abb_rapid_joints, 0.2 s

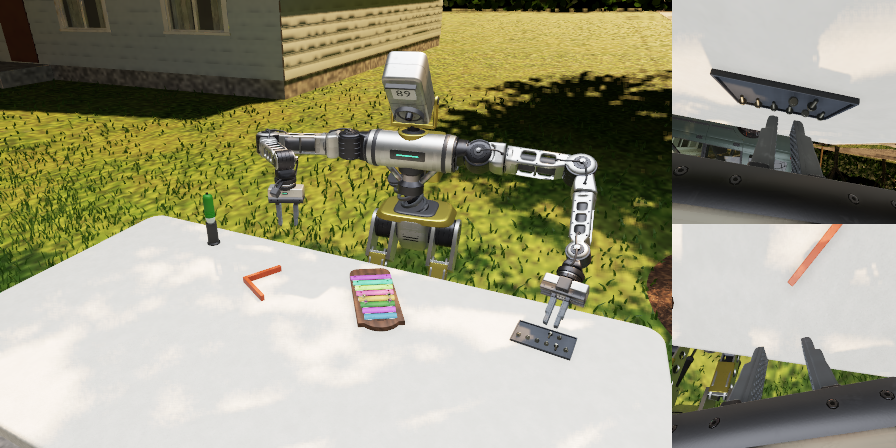R joints 87 80 -82 122 -88 95 25, 349 -330 153, 0 0 -100, 31 -95 0, 40. L joints 39 90 -73 91 -14 13 -85, 467 487 45, 78 -23 -59, 28 96 -1, 16. Torso joints 344. Base. Camera 1642 364 835, -84 -34 -43, -37 93 -2
T_ROB_R: MoveAbsJ [87.2,79.6,-81.9,122.3,-87.7,94.5,25.1], vmax, fine, tool0;
T_ROB_R: g_MoveTo 40.0;
T_ROB_L: MoveAbsJ [38.9,90.4,-72.8,91.2,-13.6,12.8,-85.4], vmax, fine, tool0;
T_ROB_L: g_MoveTo 15.7;
Set_torso [344.2];
Set_base [0.0,0.0,0.0];

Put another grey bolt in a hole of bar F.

T_ROB_L: MoveAbsJ [38.1,88.9,-73.3,88.9,-5.1,13.5,-94.7], vmax, fine, tool0;
